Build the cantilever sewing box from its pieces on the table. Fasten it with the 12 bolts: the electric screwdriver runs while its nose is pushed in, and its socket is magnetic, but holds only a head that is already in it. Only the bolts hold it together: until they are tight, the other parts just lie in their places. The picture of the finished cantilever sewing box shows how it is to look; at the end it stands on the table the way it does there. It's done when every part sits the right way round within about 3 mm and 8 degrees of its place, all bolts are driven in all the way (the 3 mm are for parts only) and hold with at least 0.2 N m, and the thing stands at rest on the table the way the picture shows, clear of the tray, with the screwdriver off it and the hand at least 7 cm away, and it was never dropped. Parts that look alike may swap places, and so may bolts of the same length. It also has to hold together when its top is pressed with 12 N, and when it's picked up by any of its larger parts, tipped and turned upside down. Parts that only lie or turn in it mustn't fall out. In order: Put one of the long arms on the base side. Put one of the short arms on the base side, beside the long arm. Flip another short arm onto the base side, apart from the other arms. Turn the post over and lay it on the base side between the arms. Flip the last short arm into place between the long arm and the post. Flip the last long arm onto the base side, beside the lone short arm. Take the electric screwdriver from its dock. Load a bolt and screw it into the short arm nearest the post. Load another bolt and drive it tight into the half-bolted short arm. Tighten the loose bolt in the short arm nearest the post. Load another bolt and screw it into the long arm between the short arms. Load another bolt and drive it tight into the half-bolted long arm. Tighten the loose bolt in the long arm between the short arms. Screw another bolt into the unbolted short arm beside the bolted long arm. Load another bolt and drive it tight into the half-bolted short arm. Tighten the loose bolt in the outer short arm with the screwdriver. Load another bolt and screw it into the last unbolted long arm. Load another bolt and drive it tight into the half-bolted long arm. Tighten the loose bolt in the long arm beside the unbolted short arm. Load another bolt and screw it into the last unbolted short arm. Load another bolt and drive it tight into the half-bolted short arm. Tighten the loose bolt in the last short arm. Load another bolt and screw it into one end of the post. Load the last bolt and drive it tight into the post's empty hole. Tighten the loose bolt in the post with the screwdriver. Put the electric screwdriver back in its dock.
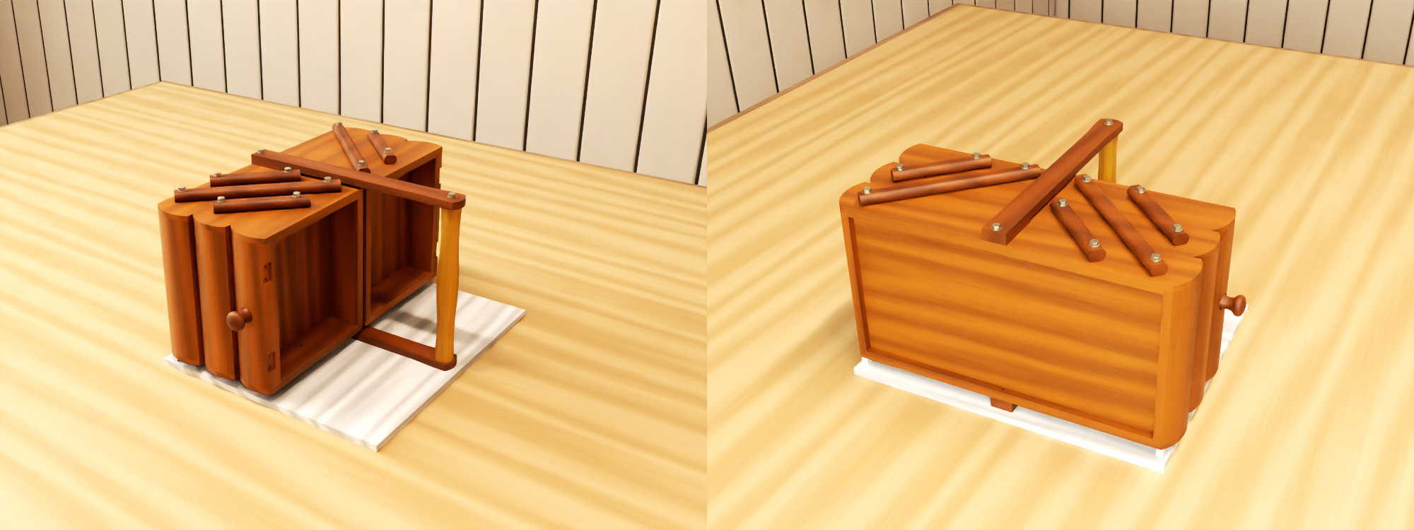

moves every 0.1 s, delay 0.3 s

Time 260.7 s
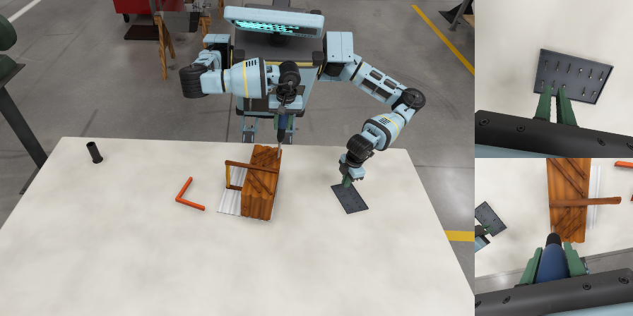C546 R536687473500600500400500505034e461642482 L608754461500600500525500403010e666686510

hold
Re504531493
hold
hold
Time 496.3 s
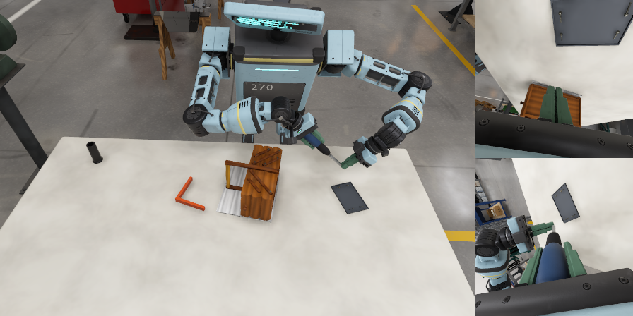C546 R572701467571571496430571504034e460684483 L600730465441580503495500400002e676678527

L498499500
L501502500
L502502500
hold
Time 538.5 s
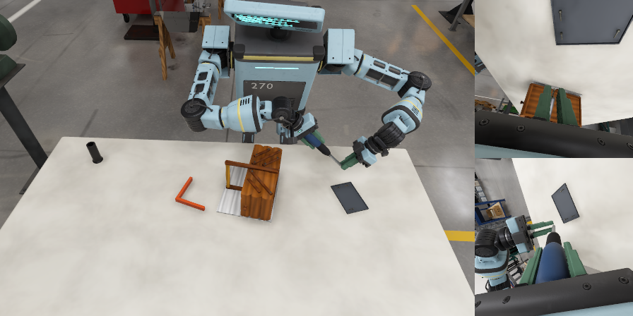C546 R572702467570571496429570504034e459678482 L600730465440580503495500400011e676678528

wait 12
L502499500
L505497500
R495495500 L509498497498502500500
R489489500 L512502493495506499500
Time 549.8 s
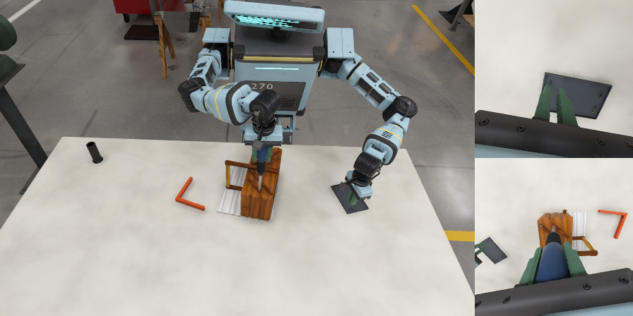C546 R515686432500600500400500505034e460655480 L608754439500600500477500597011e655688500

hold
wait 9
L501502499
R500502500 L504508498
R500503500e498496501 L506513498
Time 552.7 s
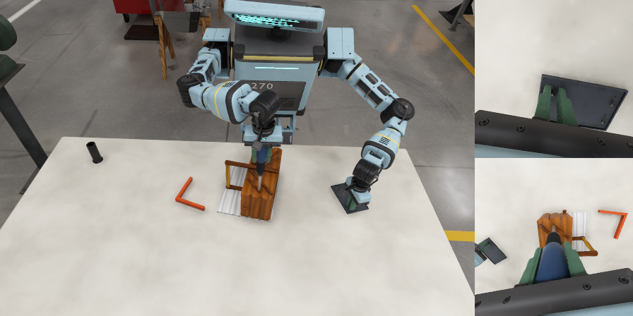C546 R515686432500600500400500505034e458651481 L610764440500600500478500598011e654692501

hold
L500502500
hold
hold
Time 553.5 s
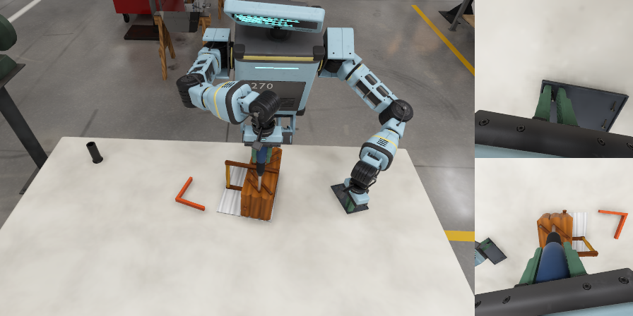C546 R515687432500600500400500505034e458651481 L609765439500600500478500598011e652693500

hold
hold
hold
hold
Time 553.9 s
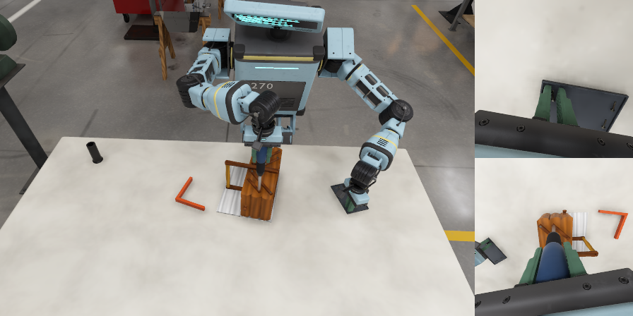C546 R515687432500600500400500505034e458651481 L609765439500600500478500598011e652693500

hold
R500500500
R500497500 L501500500
R500493500 L502501500
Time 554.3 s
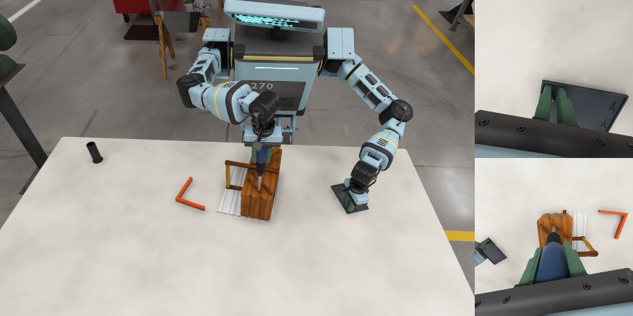C546 R515687432500600500400500505034e458651481 L609765439500600500478500598011e653693500

R500490500e501490501
R501490500 L500501501
hold
hold
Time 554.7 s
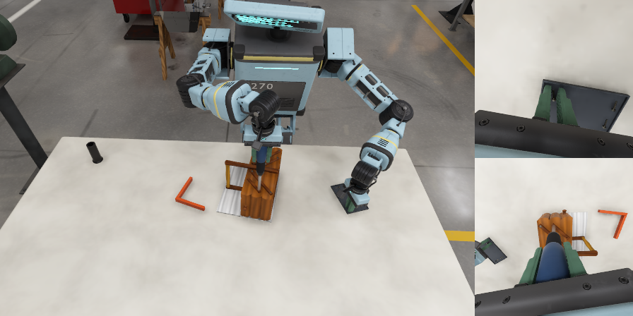C546 R515685432500600500400500505034e458651481 L609765439500600500478500598011e653693500

L500501500500500500489
hold
hold
hold
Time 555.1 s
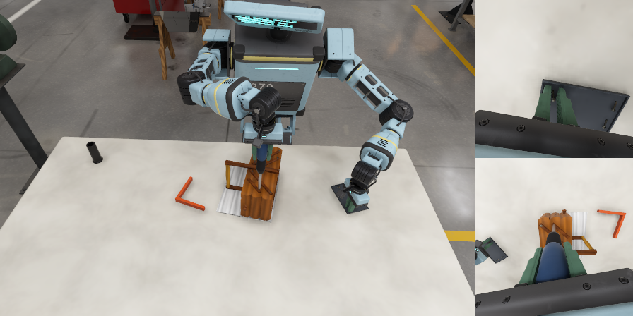C546 R515684432500600500400500505034e459648481 L609765439500600500478500598009e653693500

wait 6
L500500500
L500498500
L500495500
L500491500
L501488500
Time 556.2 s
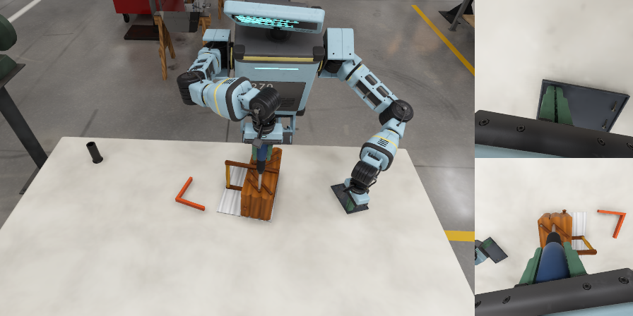C546 R515684432500600500400500505034e459648481 L609765439500600500478500598002e653693500

L501491500
L500496500
hold
hold
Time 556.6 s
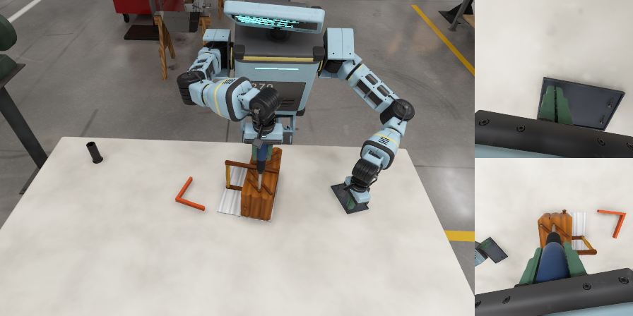C546 R515684432500600500400500505034e459648481 L609761439500600500478500598002e654692500

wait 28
L500499501
R500496500 L500492503500496501500
R500493500 L501484505500491502500
R500490501e501491501 L501482508501481504500
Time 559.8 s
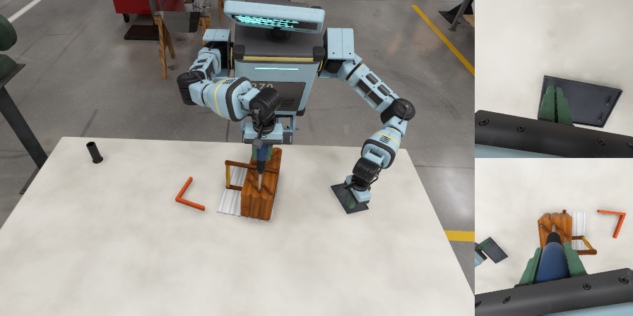C546 R515684432500600500400500505034e459648481 L609760439500600500478500598002e654691500

R500489501 L500485511502472507500e512494511
R501485501e501485503 L499488511503468508500
R504481503500500499500 L499489510503467508500e511496512
R512484511500500496500 L499493512505467507500
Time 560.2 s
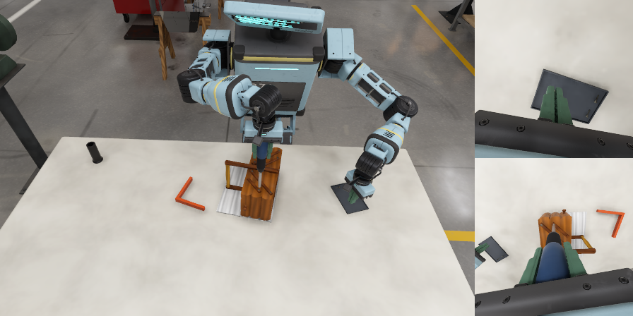C546 R515681432500600500400500505034e459646481 L609754442496600500458498591002e657690502

R523483519499500492500 L499489508505466507500
R531501526500500489500 L498496512507467508500
R537506529499500486500 L499492509507467508500
R538512530499500484500 L499492509509468507500
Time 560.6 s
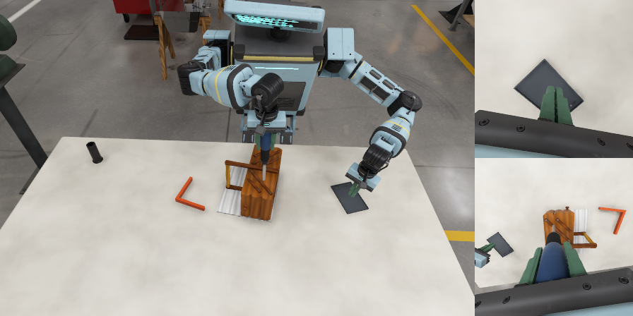C546 R519674435505600499400505505034e459640483 L609750446484599500421487560002e662688508

R536515528500500483500 L499493509509468507500
R534516526500500482500e490532498 L499493509510468507500
R534517525499500482500 L499493509511468507500e509493510
R534517525499500482500 L499493509512469507500
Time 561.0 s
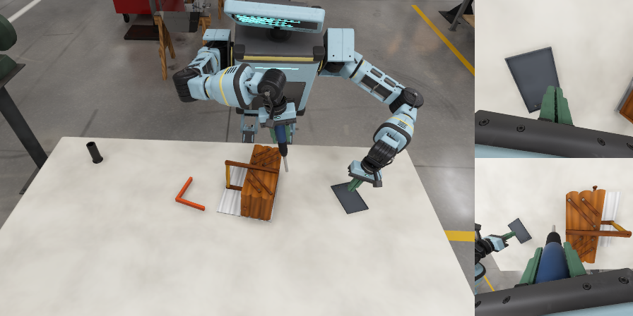C546 R535678447525597498403525505034e455646482 L608747450473596501405473513002e666688513

R534517524500500482500 L499492509513469507500
R535520522500500483500 L499493510514469507500
R535522520499500484500 L498493509514470507500
R532521516499500487500 L499492510515470507500
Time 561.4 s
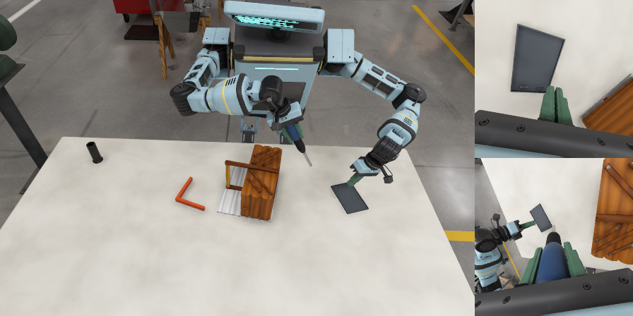C546 R549686458550587497413550504034e452659482 L608744454463593502413466463002e669685517

R527519511500500491500e508521501 L499491510516471507500
R522516507500499494500 L499491511517471507500
R518514504500500496500 L498490511518472507500
R513512502500500497500 L497488512519473507500
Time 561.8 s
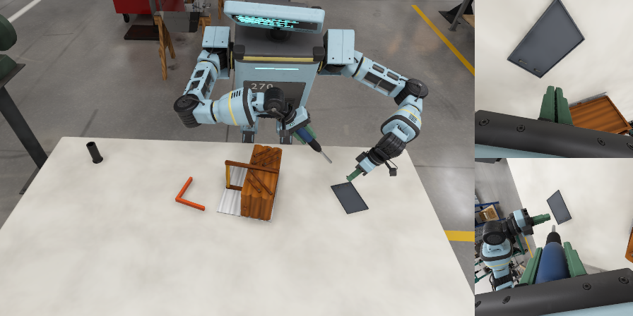C546 R564695466567574496426567504034e453673482 L607740458453588502443471423002e672683522

R509509501 L496487512518474507500
R505505500 L494487510512482504500
R502501500 L493489507506492502500
L496493503
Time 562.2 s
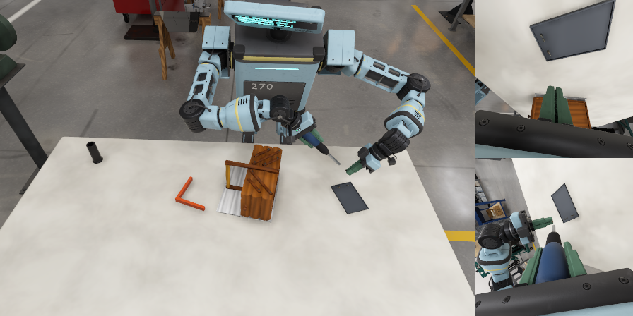C546 R571701467571571497429571504034e457679482 L606736463443582503483492402002e675680527

hold
hold
hold
hold
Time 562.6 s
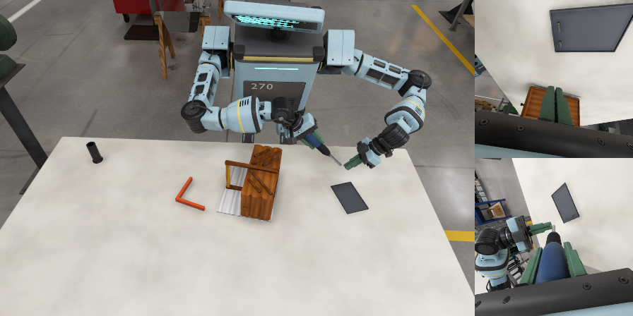C546 R572702467571571497430571504034e459680482 L604732466440580503495500400002e677678530

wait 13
L499500501
L497501500
L495502500
L494501500
L494500500
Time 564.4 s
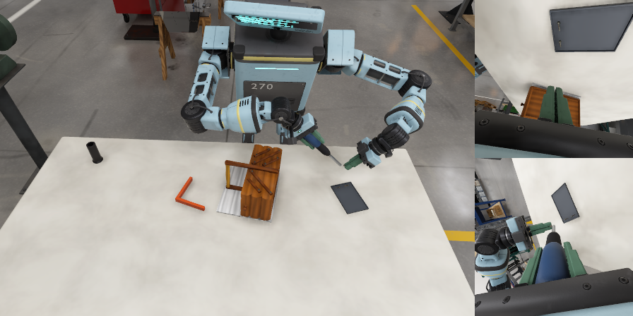C546 R572702467571571497429571504034e458680482 L604732466440580503495500400002e677678530

L495499500
L496498500
L497497500
L497497500
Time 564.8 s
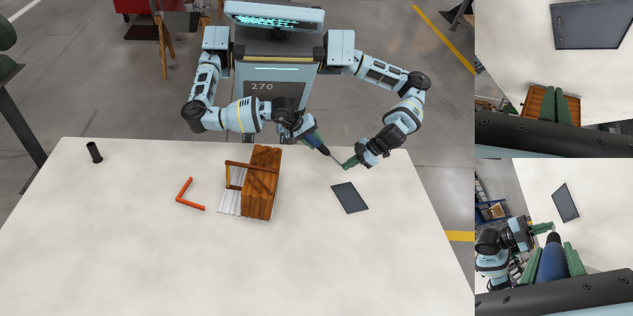C546 R572702467571571497429571504034e458680482 L602732465440580503495500400002e676679529

L497497500
L496496500
L495495500
L494495500
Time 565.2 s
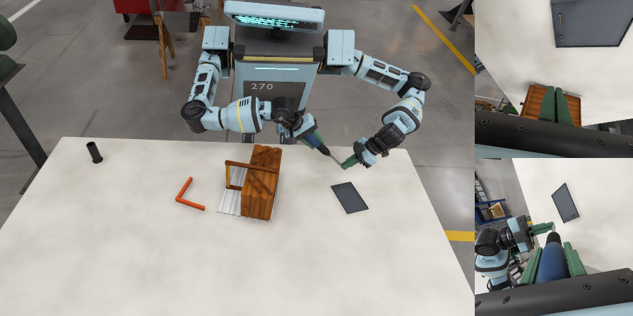C546 R571701467571571497429571504034e458680482 L601731465440580503495500400002e676679528

L494495500
L495495500
L496495501
L497497501
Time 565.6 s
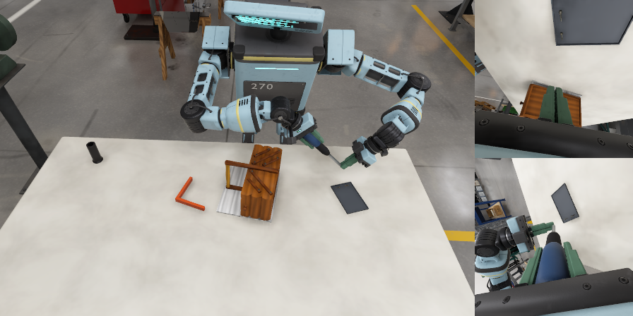C546 R571701467571571497429571504034e458679482 L599730465441581503495500400001e676679527

L500501500
L502503500
L502502500
hold
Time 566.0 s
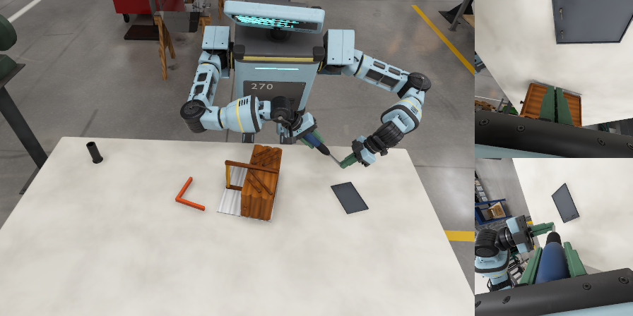C546 R571701467571571497429571504034e458679482 L599730466441580503495500400002e676679527

hold
hold
hold
hold
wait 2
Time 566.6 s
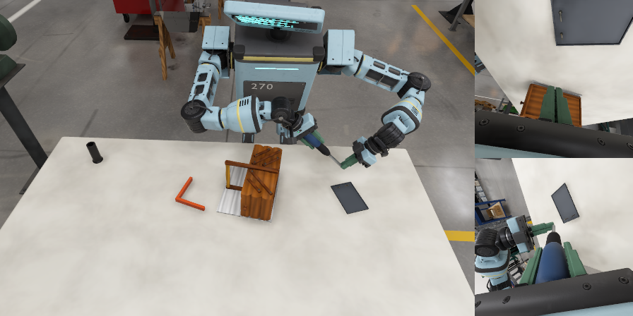C546 R571702467571571496429571504034e458680482 L600731465440580503495500400001e676679528

hold
hold
L499500500500500500515
L499500500500500500510
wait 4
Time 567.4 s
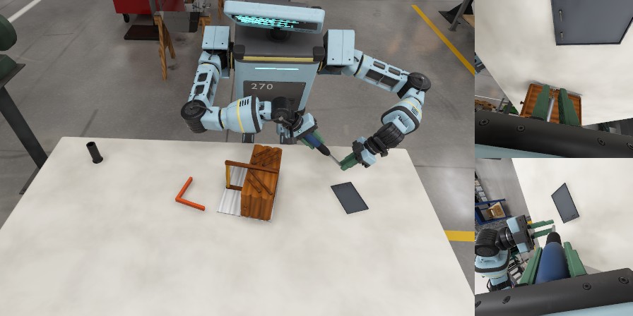C546 R572702467571571497429571504034e458680482 L599731465440580503495500400011e676679528

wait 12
L502498500
R499498500 L506496500
R494493500 L510500499498503499500
R487487500500500501500 L511505499494508498500
R477480498500500504500 L507509500489516497500
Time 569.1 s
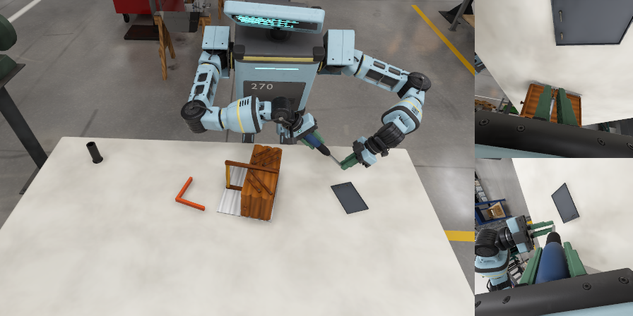C546 R572702467571571497429571504034e458680482 L600730465440580503495500400011e676679528

R468475495500500508500e483473500 L502510500484522495500e498500496
R461474491500500512500 L500510499483526493500
R457475487500500515500 L499509499483527493500
R456478484501500517500 L499510500484527493500
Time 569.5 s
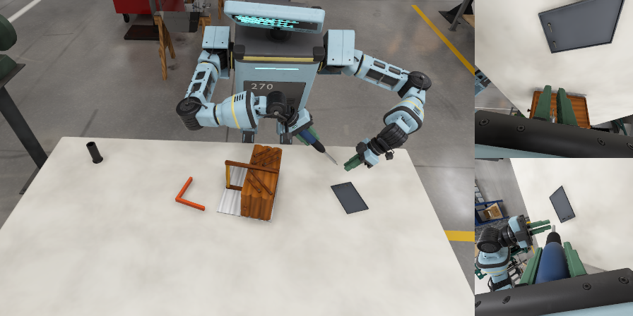C546 R564696467567574497426568504034e455676482 L604733465443582503478488403011e676679529

R457478483501500518500 L499508500484528494500
R457479483501500518500 L499507499485528494500
R458481482501500519500 L500507500486528493500
R456481480501501519500e500470503 L499506500487529493500
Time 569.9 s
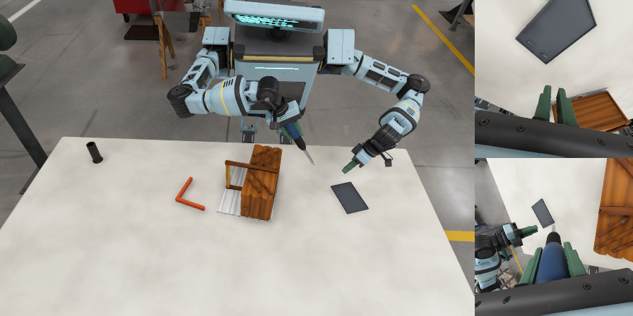C546 R546686461549587497413549504034e449663483 L603737465453588502440470426011e675680526

R456481480501501518500 L499506500487530493500
R457484480500500516500 L499506499488530493500
R461489482500500514500e497480505 L499506500489530493500
R467496484500500510500e494480506 L499507500490530493500e495501491
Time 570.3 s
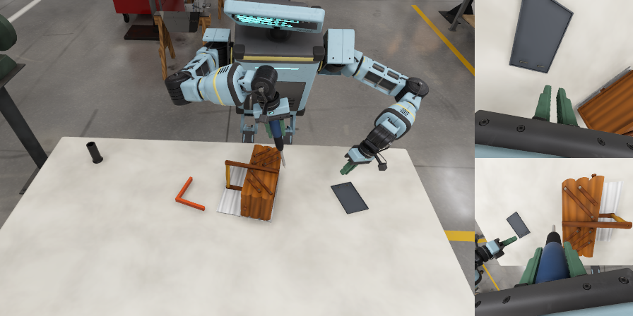C546 R527677453523597499403523505034e448650483 L603740465463593502413466465011e673682523

R473501488500500508500 L500506500491530493500
R481506492500500505500 L500505499492530493500
R488514495501500503500 L499508500493531493500
R494513497500500502500 L499507499493531493500
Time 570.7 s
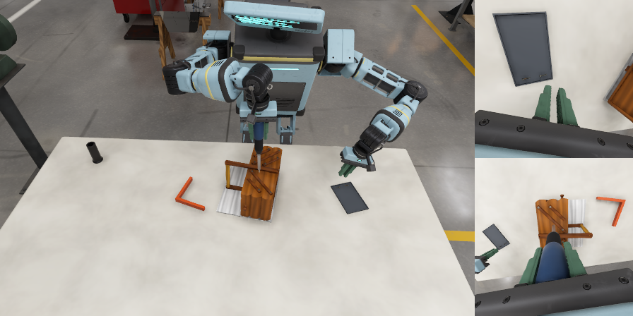C546 R512674446505600499400505505034e447642485 L603742465474596501404474513011e671684520

R498510499 L499507500494531493500
R500506500 L500507500495531493500
L499508500496532493500
L499508500497532492500
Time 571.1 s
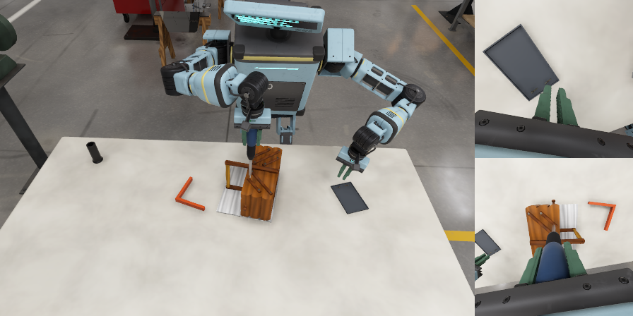C546 R507679444500600500400500505034e445643486 L603745464484599500419487557011e669686516

L498510500498530493500
L499512499499524494500
L499514499499516496500
L500510500500508498500
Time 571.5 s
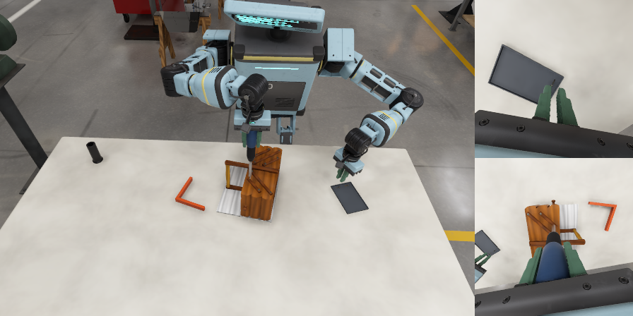C546 R507681444500600500400500505034e445644486 L602749464495600500454498589011e666688513

hold
hold
hold
hold
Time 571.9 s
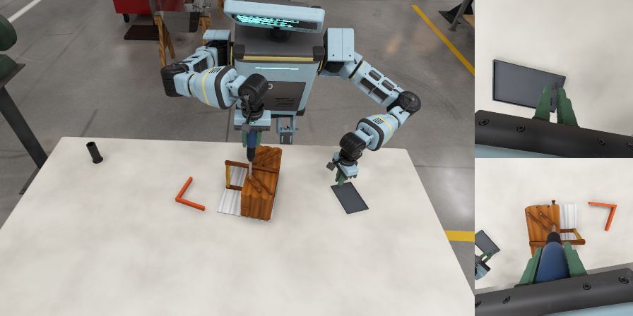C546 R507681444500600500400500505034e445644486 L602754464500600500473500596011e663690510

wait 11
R500500501
R500501502
R499502502
R499503502
R499503502
hold
